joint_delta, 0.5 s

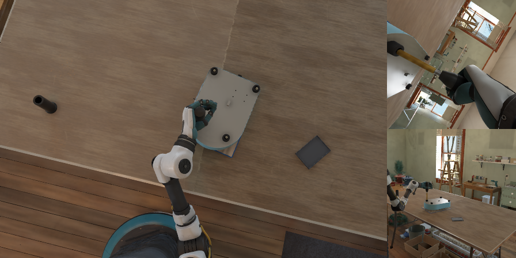R joints 17 14 104 -39 -55 -37, 542 -449 244, 23 -95 -20, 97 24 -1, 0, tips 16 43 122, 21 49 125, 4 45 123, -13 47 121, -27 55 109. Torso joints 319. Base. Camera 307 -311 1259, 18 -6 -98, -30 -95 0

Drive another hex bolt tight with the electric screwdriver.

R514498511513482478500t509518492i497476487m501498498r500501500l500501500 B500500500
